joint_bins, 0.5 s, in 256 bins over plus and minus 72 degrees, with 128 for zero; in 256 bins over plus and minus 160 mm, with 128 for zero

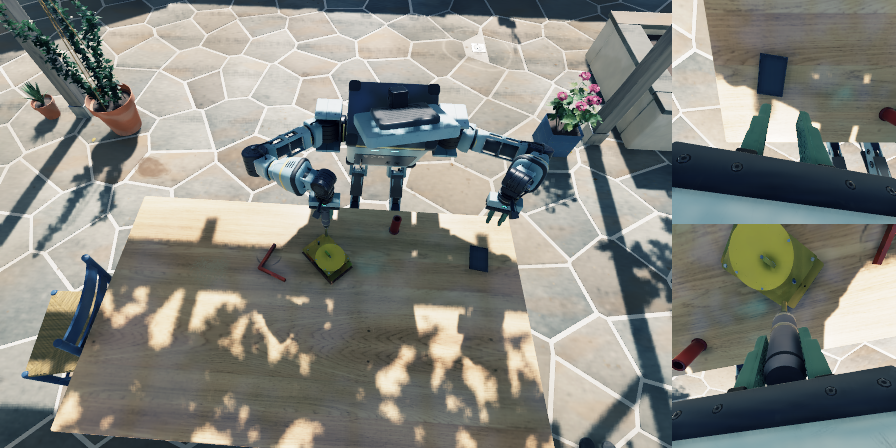R joints 129 53 -79 118 -77 103 -112, 435 -234 1009, -1 1 -100, 0 -100 -1, 34. L joints 121 74 -65 115 96 -107 -152, 441 394 1040, 15 0 -99, -23 -97 -3, 30. Torso joints 370. Base. Camera 1157 -151 2187, -50 -3 -86, -6 100 0

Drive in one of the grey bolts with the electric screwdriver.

129 128 129 128 129 129 128 56 128 128 128 128 128 128 128 70 128 128 128 128
